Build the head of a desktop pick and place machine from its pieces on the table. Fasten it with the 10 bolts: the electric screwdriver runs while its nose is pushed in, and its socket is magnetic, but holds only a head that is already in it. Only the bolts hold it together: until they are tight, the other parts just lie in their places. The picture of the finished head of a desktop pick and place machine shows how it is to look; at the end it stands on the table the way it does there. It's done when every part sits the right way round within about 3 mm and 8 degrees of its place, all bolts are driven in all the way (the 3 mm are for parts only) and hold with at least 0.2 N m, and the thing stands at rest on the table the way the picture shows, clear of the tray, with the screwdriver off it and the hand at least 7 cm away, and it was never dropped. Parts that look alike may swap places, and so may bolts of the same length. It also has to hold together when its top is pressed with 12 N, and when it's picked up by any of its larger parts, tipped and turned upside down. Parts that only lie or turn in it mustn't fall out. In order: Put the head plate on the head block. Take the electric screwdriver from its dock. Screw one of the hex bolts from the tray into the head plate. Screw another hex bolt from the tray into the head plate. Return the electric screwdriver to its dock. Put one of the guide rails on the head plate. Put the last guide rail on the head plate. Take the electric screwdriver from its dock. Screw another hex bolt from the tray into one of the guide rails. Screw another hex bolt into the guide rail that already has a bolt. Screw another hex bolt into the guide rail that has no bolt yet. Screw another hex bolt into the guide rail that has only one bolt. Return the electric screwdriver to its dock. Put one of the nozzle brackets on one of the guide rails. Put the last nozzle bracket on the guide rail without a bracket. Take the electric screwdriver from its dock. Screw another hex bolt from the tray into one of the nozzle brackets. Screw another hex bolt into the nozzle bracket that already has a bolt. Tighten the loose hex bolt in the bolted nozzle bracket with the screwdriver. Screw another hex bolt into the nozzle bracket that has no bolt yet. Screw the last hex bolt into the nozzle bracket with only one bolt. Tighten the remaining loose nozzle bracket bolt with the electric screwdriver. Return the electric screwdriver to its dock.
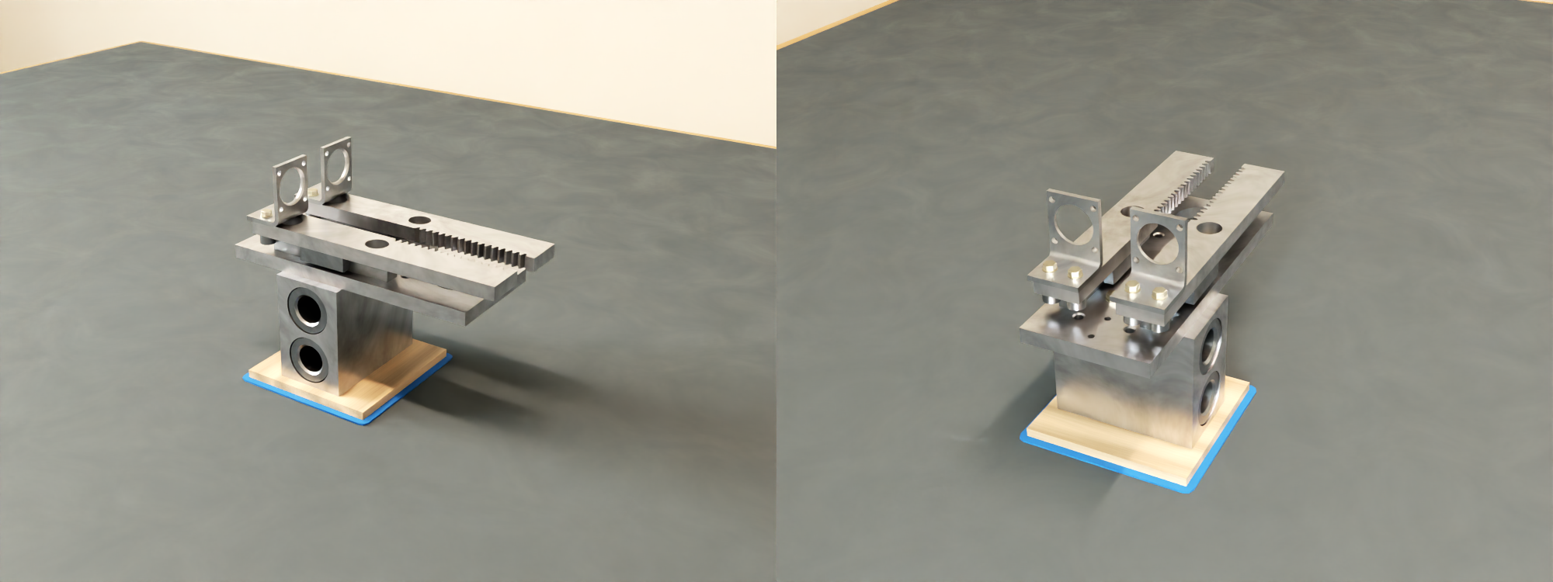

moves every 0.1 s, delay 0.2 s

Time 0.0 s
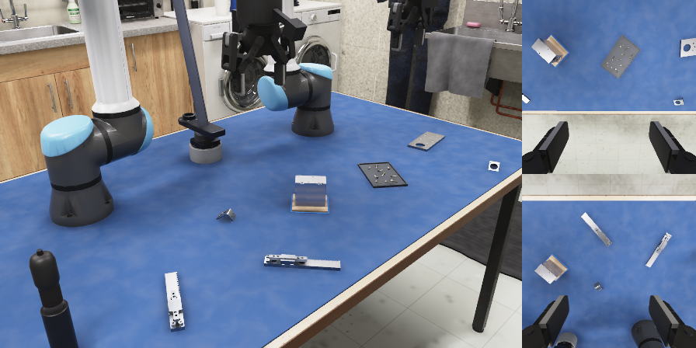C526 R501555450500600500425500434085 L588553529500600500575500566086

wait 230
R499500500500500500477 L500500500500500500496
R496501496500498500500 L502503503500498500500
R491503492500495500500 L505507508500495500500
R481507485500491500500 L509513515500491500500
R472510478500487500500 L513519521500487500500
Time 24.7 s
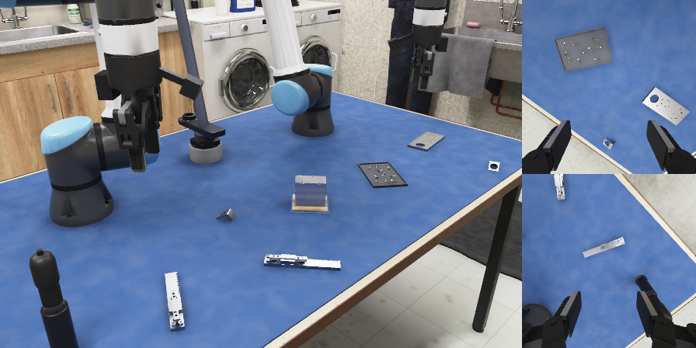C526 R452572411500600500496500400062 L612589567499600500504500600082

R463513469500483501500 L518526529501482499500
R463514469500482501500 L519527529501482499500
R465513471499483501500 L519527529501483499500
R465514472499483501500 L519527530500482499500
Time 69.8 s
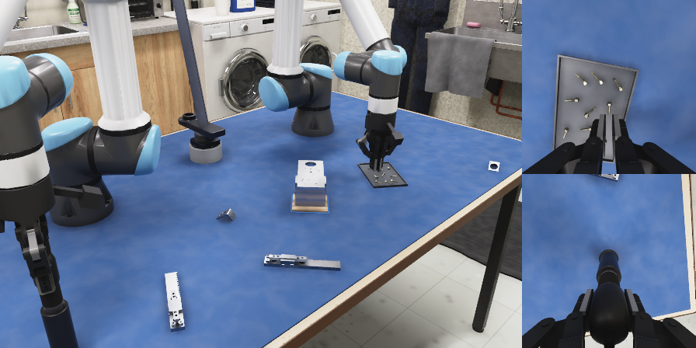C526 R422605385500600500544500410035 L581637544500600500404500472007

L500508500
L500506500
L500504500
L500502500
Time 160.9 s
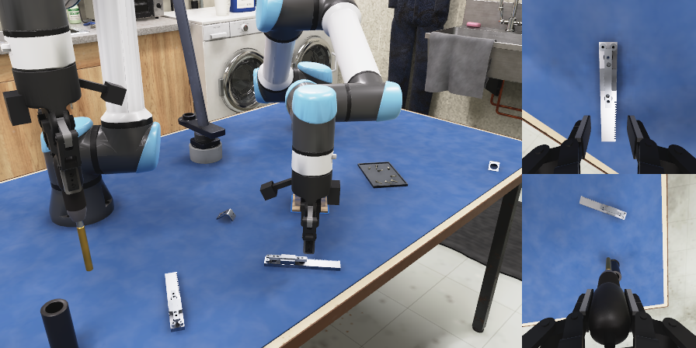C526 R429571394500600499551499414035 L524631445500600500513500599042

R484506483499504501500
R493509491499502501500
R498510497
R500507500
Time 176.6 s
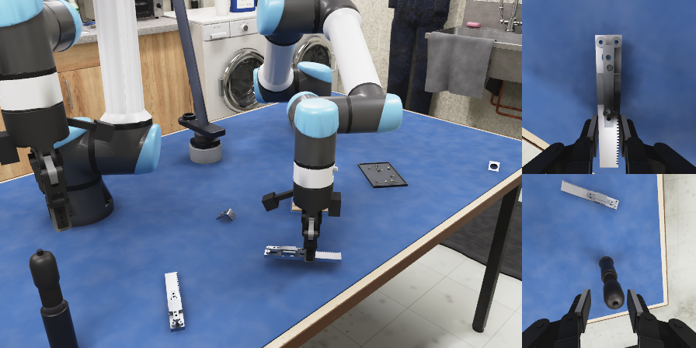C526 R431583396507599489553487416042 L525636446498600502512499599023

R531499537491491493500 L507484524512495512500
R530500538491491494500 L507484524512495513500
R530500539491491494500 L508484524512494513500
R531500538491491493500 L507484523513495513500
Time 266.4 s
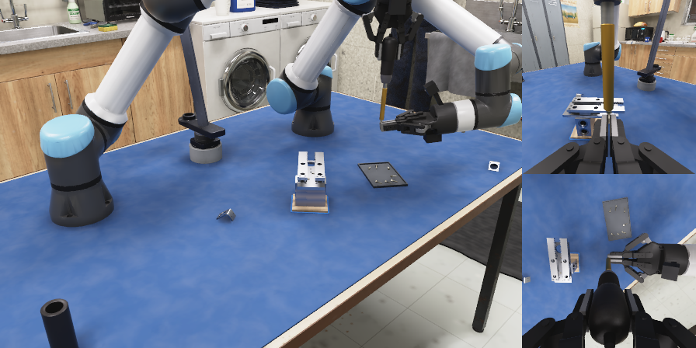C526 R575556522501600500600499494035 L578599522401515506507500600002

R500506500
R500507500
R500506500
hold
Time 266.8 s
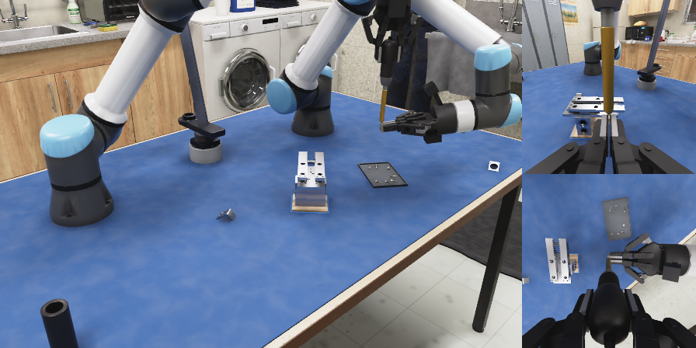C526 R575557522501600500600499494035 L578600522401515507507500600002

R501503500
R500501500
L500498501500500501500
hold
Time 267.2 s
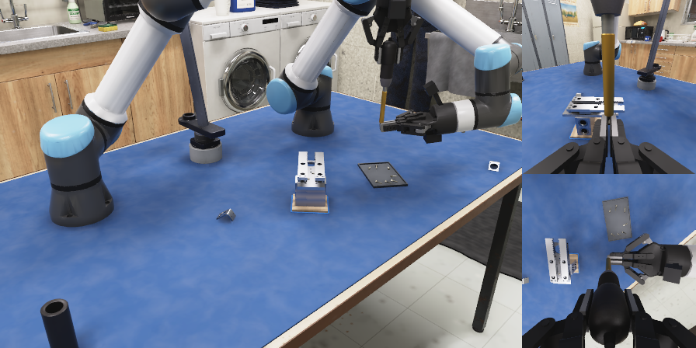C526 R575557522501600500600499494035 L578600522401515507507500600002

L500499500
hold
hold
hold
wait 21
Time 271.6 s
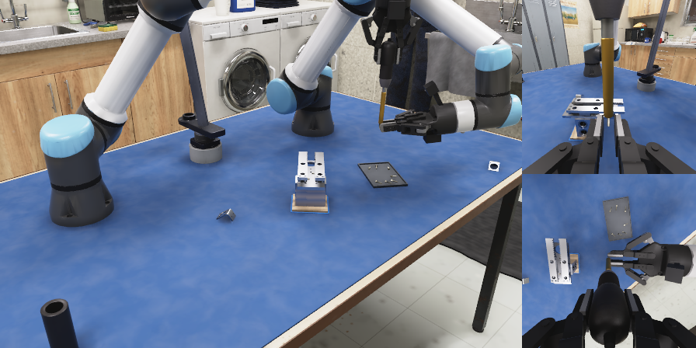C526 R574558522501600500600499494035 L578599522401514507507500600012

R478504490 L514498499500500499497
R473507485 L516500500498502498500
R471511483 L514501503496504498500
R469512482 L509504506494507496500
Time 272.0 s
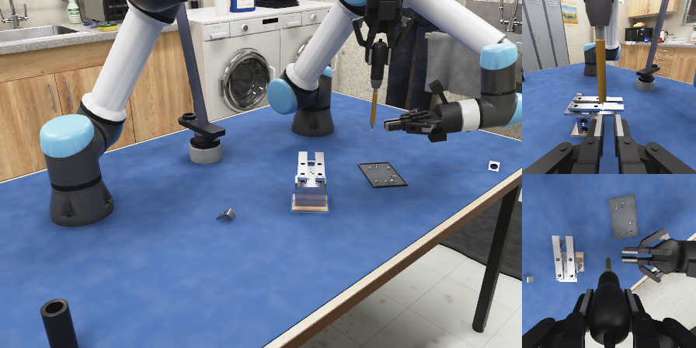C526 R566559518501600500600499494035 L583599522401515507507500600008

R468512481 L504506508492509494500
R467512482 L500508510491511493500
R467513482 L499509511490512492500
R469513482 L499509510489512491500
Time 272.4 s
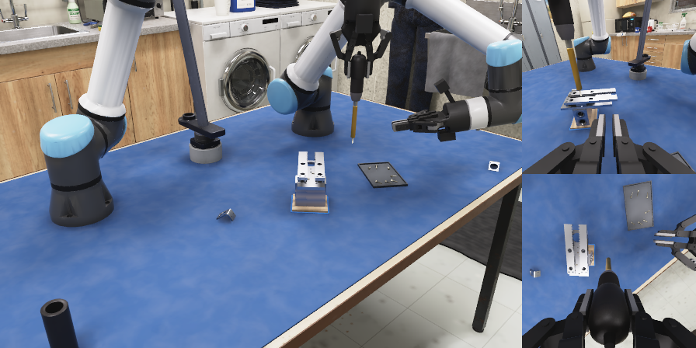C526 R553565510501600500600499494035 L586601525404523516518510598008

R472513483499500501500 L500509510489512491500
R477513487 L499509511490512491500
R484512491 L499509511490512491500
R491511495500500501500 L499509511489512491500
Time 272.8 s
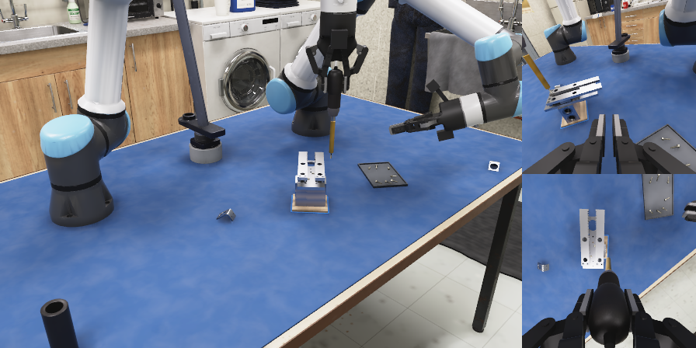C526 R540571503501600500600499494035 L586605530412538527537522590008

R497510498 L500509510489512492500
R500508500 L500509510490511492500
R500505500 L499509510490511491500
L499508510489512491500
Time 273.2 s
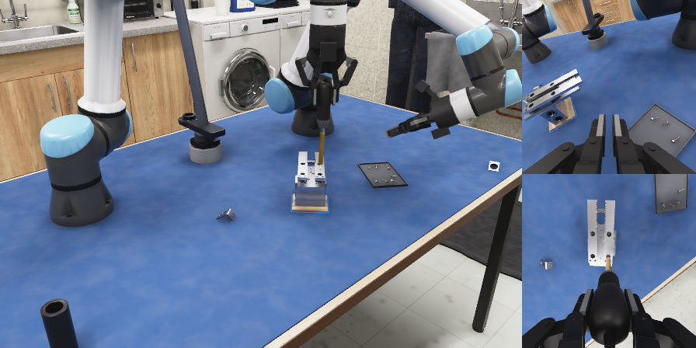C526 R536576501500600500600500494035 L586609534422553535555530578008

L500508510489512491500
L500509510490512491500
L499509510490512491500
L499509510489512491500
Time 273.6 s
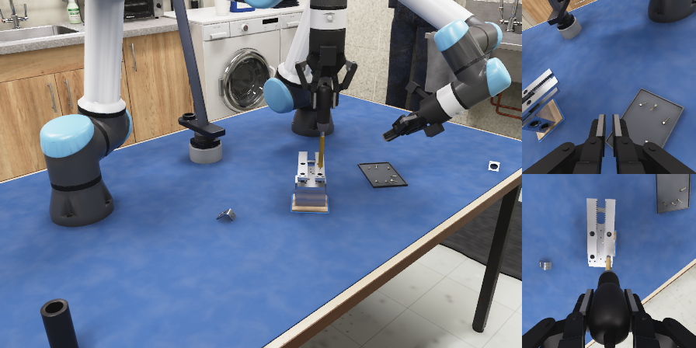C526 R536577501500600500600500494035 L586613539436567537571533562008

L500508510489511492500
L500509510489512491500
L500509509489512491500
L500508509490511491500
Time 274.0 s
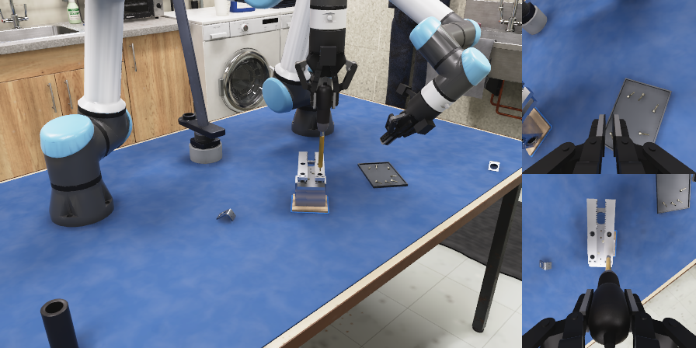C526 R536577501500600500600500494035 L586617544452580535585532542008

L499508510490511491500
L499508510489512492500
L500508509489512492500
L500508509489511491500
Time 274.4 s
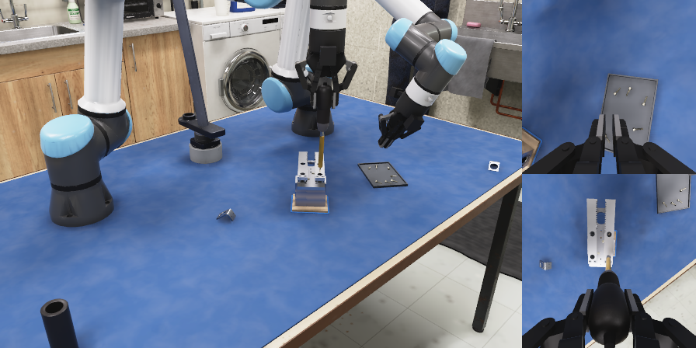C526 R536577501500600500600500494035 L585621548468590529594526522008

L499508509489511491500
L499509510489512491500
L500509510490512492500
L500508509490511492500
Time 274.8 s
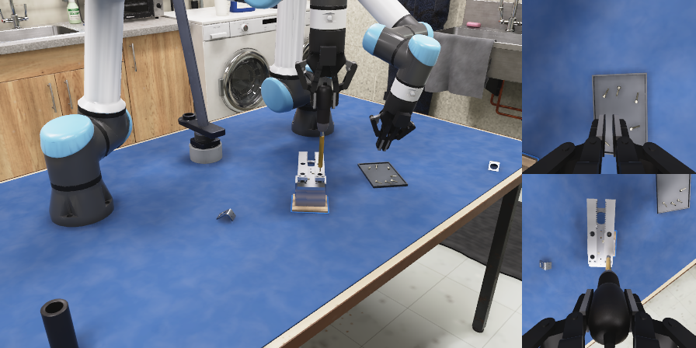C526 R536577501500600500600500494035 L585625552484597518599516501008

L499509508490510492500
L499510507492508494500
L500512505494506495500
L500513503496504497500
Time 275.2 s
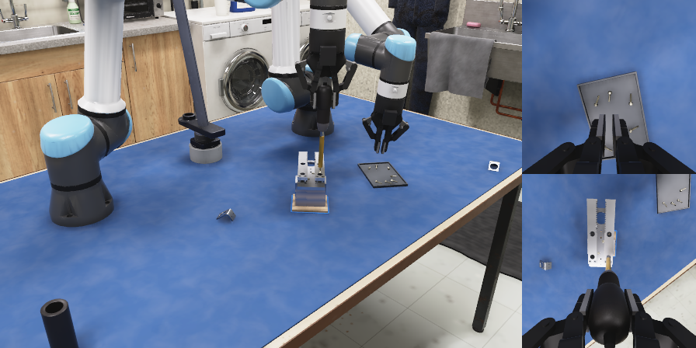C526 R536577501500600500600500494035 L585629555497600505599504483008

L499513502
L500510500
L500507500
hold
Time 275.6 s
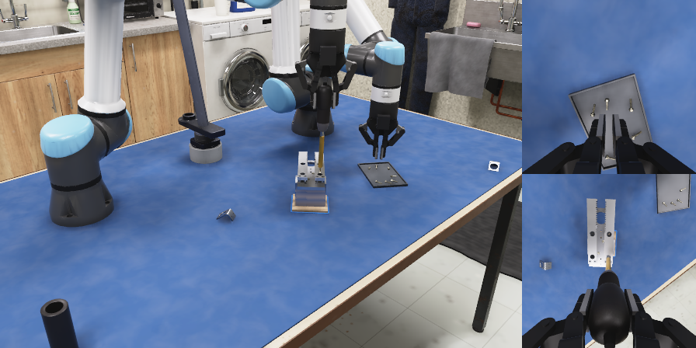C526 R536577501500600500600500494035 L585635557500600500598500478008

L500501500
hold
hold
hold
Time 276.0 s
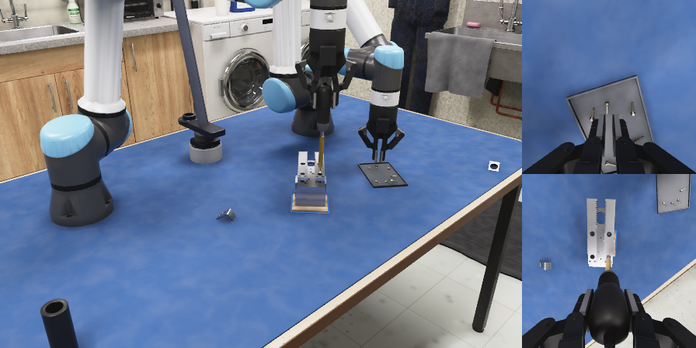C526 R536577501500600500600500494035 L585636557500600500598500478008

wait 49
L500501500
R500499499501500500500 L500504500
R500500498 L500507500
R500503498 L499510500499499500500
R500506500 L499511500
R500507500 L500509500
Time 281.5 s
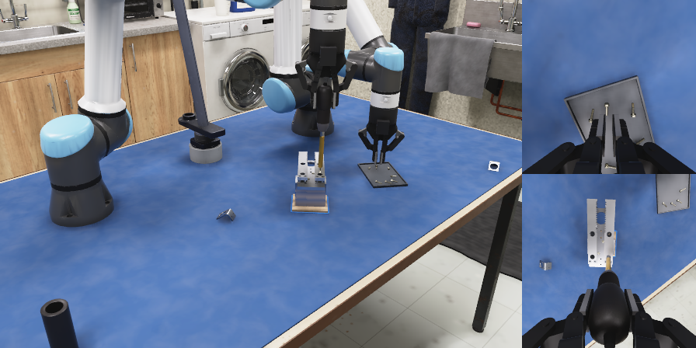C526 R536578500500600501600500494035 L585638557500600500598500479008

R500507500 L500506500
R500506500 L499503500
R500504500 L499501500
R500502500 L499501501
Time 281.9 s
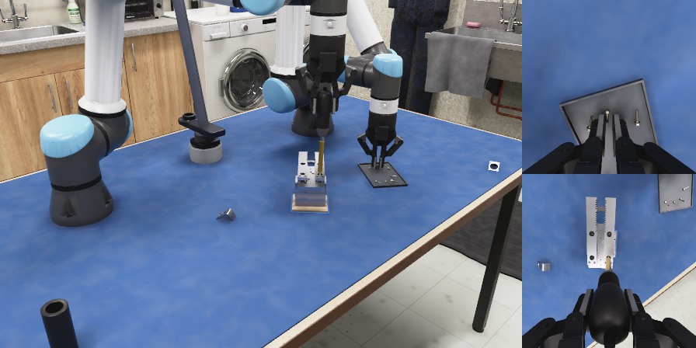C526 R536581500500600501600500494035 L585642557500600499598500479008

R500503500
hold
hold
R500502500
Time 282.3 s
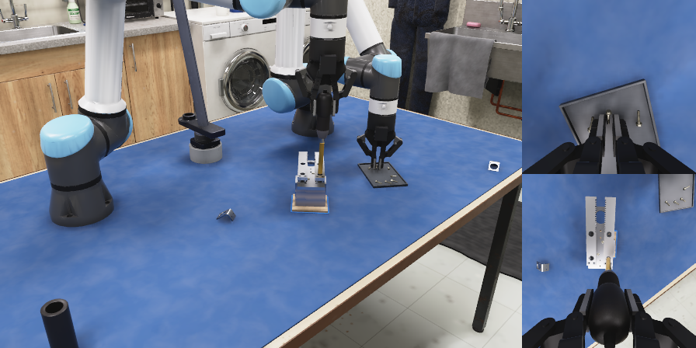C526 R536581500500600501600500494035 L585642557500600499598499479008

hold
hold
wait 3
R500499500
R500496500
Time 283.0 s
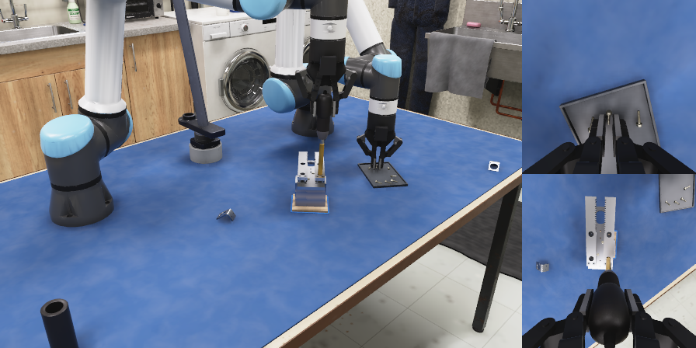C526 R536582500500600501600500494035 L585642557500600499598500479008

R500494500
R500495500
R500496500
R500497500
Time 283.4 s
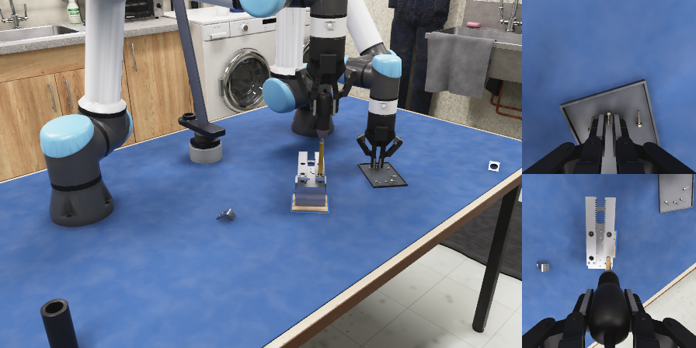C526 R536581500500600501600500494035 L585642557500600499598500479008

hold
hold
hold
hold
hold
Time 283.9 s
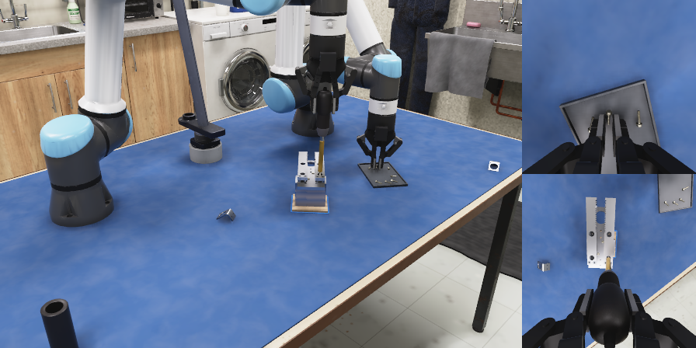C526 R536580500500600501600500494035 L585642557500600499598500479008

hold
hold
hold
hold
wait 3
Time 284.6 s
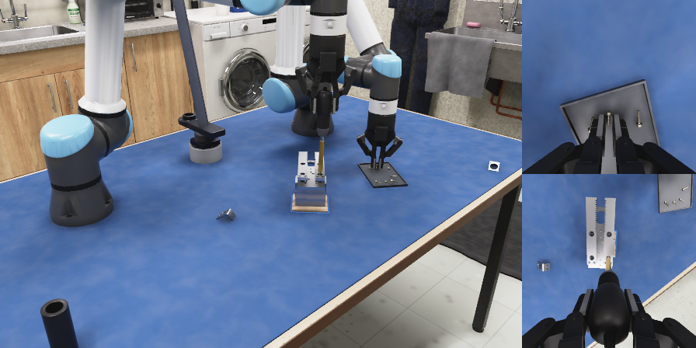C526 R536580500500600501600500494035 L585642557500600499598500479008

hold
hold
hold
hold
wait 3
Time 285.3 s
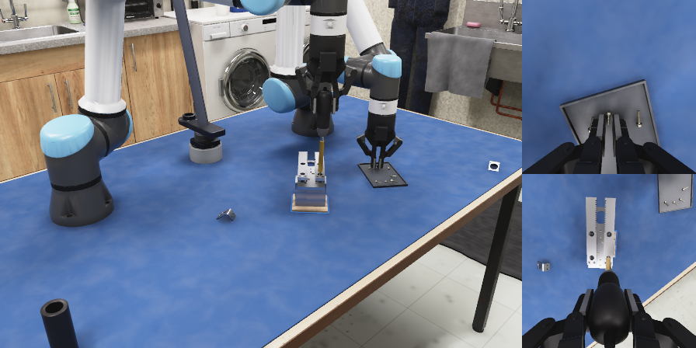C526 R536580500500600501600500494035 L585642557500600499598500479008

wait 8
R499499501499500499500
R499500501
R499501500
R499502500
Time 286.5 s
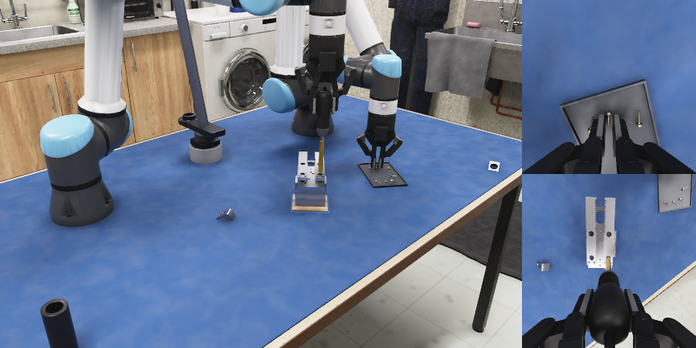C526 R536580501501600500600499494035 L585642557500600499598500479008

R500503500
R500503500
R500503500
R500503500
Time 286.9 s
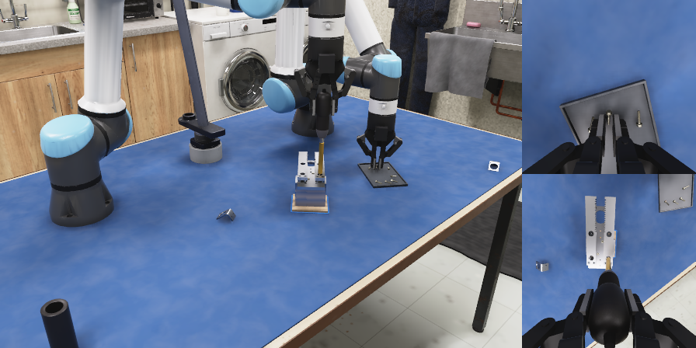C526 R536581501501600500600499494035 L585642557500600499598500479008

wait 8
R500501500
R500500500
R500498500
R500497500
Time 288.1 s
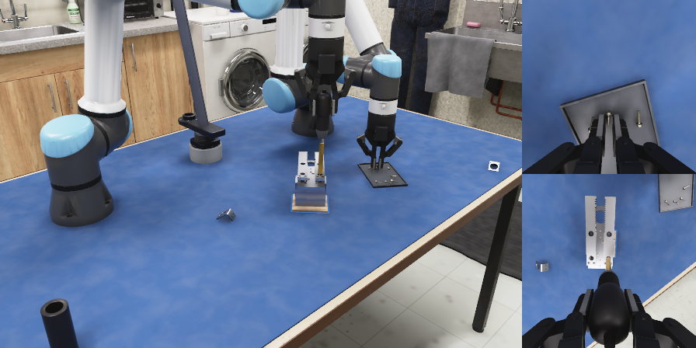C526 R536581501501600500600499494035 L585642557500600499598500479008

R500496500
R500497500
R500498500
hold
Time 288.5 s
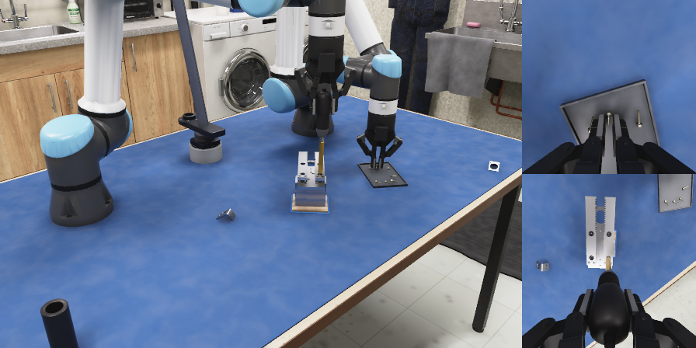C526 R536580501501600500600499494035 L585642557500600499598500479008

hold
hold
hold
hold
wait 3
